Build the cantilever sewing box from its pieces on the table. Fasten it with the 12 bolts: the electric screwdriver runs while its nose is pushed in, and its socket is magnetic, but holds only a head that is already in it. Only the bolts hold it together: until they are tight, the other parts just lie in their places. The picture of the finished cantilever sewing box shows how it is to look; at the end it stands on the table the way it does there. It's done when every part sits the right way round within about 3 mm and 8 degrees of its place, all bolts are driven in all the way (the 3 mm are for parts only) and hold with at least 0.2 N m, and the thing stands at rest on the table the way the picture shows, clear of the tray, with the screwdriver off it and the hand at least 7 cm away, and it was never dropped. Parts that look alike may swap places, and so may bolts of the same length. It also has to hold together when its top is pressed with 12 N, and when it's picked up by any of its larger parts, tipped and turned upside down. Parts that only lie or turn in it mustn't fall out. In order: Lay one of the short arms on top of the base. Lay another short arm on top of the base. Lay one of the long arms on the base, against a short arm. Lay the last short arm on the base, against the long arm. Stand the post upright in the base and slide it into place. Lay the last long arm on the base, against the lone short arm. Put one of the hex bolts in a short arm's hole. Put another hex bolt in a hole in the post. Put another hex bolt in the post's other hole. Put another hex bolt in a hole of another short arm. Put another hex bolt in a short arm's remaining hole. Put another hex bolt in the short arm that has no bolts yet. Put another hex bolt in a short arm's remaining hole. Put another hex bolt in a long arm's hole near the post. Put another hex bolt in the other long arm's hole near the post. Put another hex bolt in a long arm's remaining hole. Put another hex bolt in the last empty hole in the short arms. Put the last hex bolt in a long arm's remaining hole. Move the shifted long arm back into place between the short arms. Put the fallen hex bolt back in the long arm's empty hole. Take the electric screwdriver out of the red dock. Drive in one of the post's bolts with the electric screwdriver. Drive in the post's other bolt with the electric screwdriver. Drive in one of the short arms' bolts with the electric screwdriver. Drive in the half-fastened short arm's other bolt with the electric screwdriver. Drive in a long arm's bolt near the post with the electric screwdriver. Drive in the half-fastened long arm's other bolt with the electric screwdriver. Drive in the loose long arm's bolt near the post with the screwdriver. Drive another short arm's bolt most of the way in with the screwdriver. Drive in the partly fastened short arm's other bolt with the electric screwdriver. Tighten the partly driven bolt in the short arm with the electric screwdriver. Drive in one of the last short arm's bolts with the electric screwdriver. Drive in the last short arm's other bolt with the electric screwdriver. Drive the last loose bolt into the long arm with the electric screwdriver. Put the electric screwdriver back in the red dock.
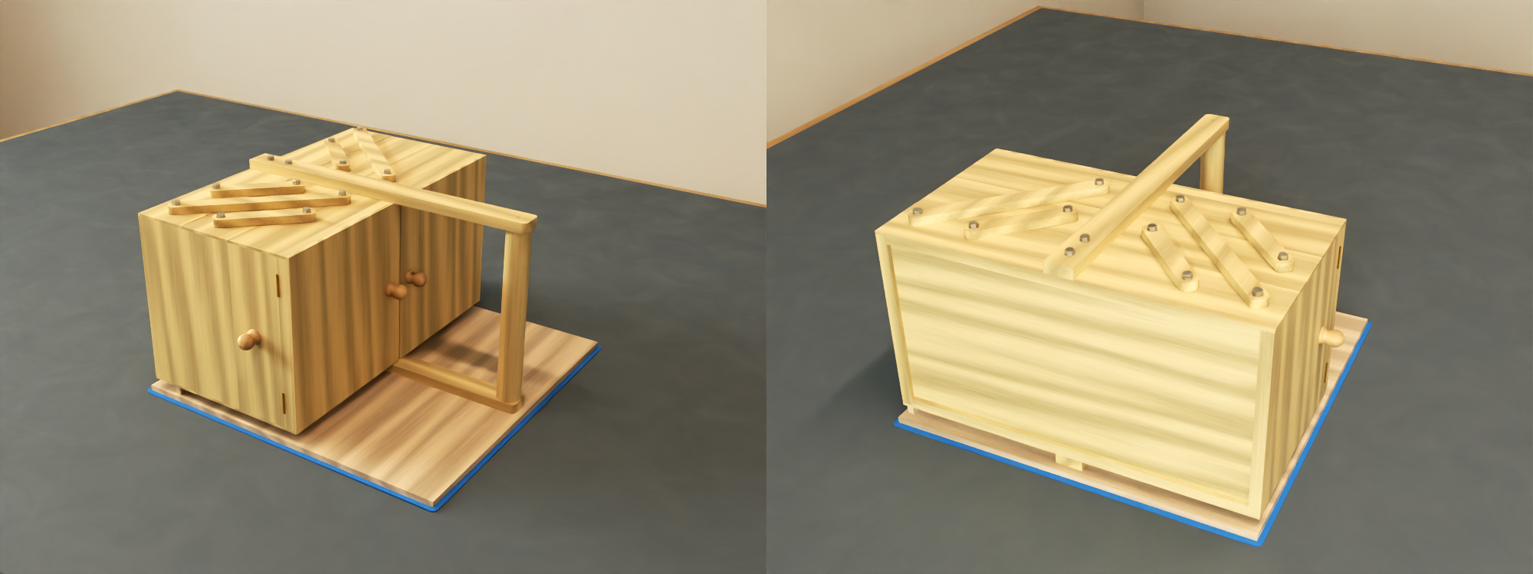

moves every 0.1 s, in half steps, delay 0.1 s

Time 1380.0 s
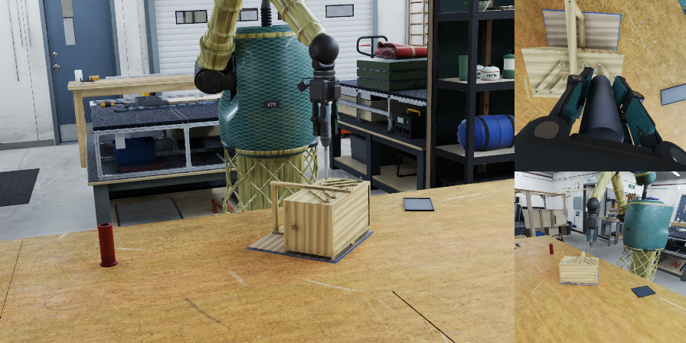C513 R549574707500600500571500571032e492442782

hold
R502500502
hold
R500500502
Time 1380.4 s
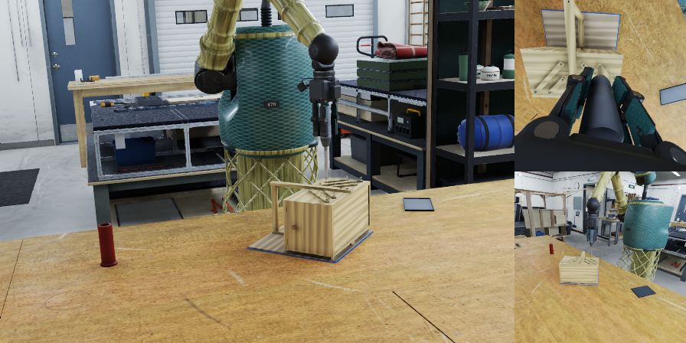C513 R549574707500600501571500571032e492442782

hold
R498500500
R500500498
R503500496
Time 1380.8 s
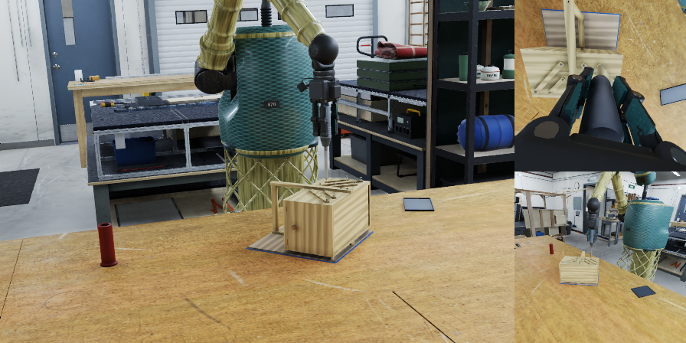C513 R549574707500600500571500571032e492442782

R504500499
R504500503
R501500504
R499500504
